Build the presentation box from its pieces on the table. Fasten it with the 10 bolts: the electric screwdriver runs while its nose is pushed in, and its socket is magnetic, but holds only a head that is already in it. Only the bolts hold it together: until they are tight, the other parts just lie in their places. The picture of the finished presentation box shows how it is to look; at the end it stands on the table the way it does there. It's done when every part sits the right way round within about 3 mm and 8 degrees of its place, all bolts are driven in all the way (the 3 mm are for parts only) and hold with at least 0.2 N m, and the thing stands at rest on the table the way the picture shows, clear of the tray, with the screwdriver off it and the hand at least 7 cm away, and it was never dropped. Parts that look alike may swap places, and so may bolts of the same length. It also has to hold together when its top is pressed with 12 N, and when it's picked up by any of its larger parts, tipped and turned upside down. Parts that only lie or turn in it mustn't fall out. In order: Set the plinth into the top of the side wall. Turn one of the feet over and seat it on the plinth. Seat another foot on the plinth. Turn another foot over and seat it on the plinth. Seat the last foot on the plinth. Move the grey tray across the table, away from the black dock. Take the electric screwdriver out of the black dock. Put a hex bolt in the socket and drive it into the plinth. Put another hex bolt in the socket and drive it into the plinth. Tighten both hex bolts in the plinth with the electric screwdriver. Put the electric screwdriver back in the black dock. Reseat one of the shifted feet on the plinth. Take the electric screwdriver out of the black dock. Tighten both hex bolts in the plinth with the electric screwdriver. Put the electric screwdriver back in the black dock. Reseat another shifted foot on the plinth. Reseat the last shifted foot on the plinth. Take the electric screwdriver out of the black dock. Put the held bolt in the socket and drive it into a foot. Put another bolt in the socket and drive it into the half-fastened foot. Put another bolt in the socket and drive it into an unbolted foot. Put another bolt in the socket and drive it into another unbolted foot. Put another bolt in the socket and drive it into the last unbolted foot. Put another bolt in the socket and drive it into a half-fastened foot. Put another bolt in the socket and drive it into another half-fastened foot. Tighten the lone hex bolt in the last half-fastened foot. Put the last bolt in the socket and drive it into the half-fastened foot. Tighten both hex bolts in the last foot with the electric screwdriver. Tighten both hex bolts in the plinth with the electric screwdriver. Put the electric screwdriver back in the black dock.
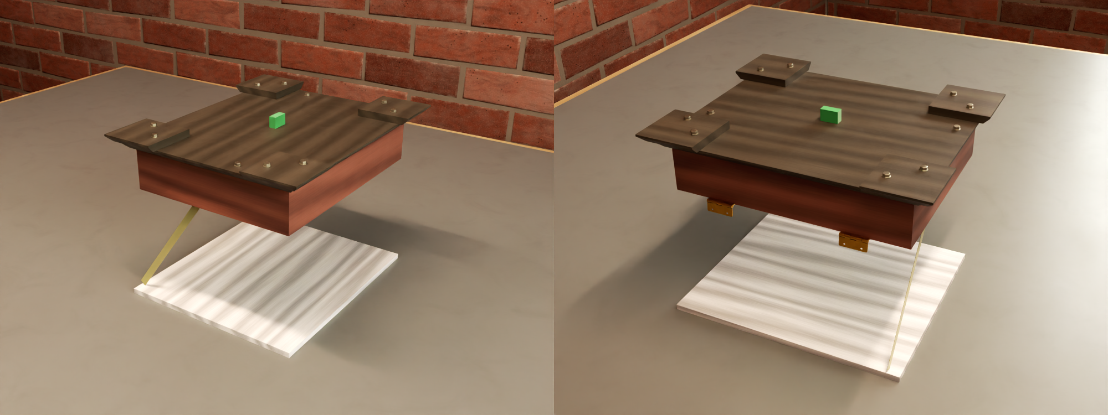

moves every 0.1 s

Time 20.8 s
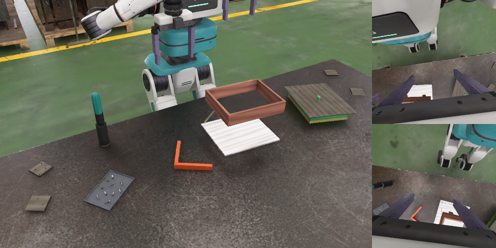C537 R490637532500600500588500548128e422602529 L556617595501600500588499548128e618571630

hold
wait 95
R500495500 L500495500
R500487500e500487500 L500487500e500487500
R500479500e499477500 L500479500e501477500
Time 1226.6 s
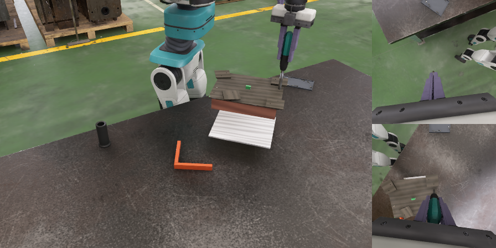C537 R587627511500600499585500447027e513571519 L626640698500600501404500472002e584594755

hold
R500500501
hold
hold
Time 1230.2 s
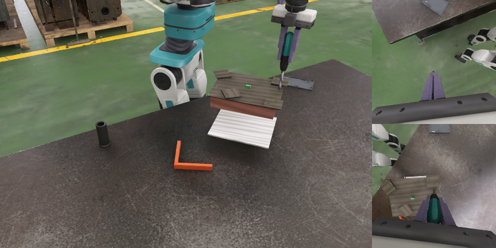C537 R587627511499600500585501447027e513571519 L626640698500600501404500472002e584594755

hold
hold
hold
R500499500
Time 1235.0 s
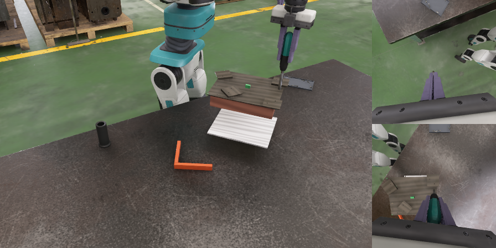C537 R586627511500600500585500447027e512571519 L626640698500600501404500472002e584594755

hold
hold
hold
R500500499
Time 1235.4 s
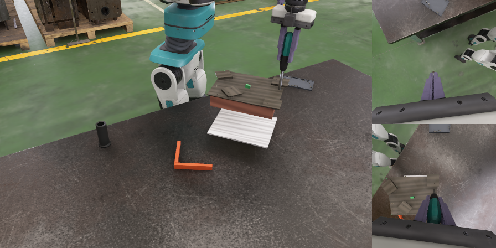C537 R586627511500600500585500447027e512571519 L626640698500600501404500472002e584594755

R500503499
R500507498
R500508498
hold
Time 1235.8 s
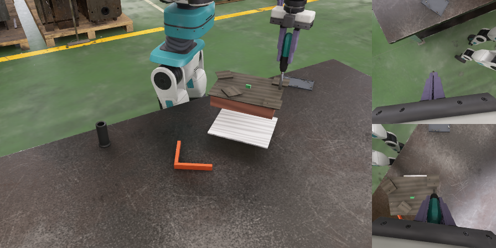C537 R586628511501600499585498448027e511571518 L626640698500600501404500472002e584594755

hold
R500505498
R500502499
R499500500
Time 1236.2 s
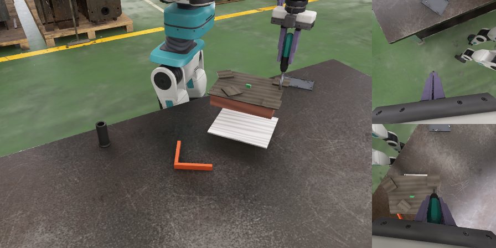C537 R587628510499600499585500448028e513571519 L626640698500600501404500472002e584594755

R499499500
R499499499
hold
hold
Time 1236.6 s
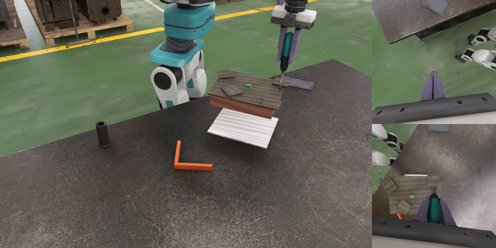C537 R587627510500600500585500447028e512571519 L626640698500600501404500472002e584594755

hold
hold
hold
hold
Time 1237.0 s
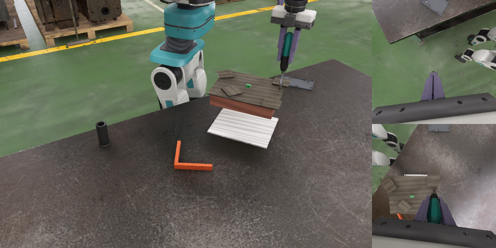C537 R587627510500600500585499447028e512571519 L626640698500600501404500472002e584594755

hold
hold
hold
hold
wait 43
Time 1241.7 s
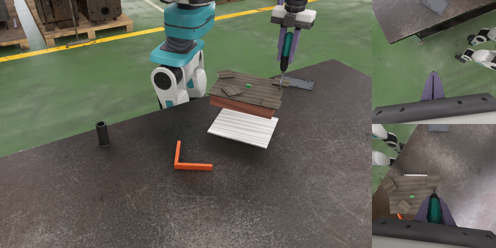C537 R587627510500600499585499447028e512571519 L626640698500600501404500472002e584594755

hold
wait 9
R500502499
R501506498
R501508498
